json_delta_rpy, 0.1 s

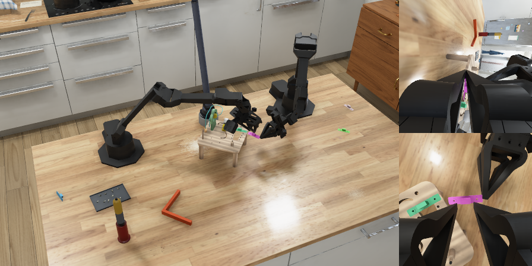R 315 72 149, -2 36 -93, 93 35 12, 25. L 343 112 123, 10 -93 -36, 1 -36 93, 0. Camera 1589 -671 1310, -73 28 -63, 37 93 -1

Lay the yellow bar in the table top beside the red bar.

{"left": {"position": {"x": -0.1, "y": -0.4, "z": 1.0}, "rotation": {"roll": 0.1, "pitch": 0.1, "yaw": -0.1}, "grip": 0.00}}
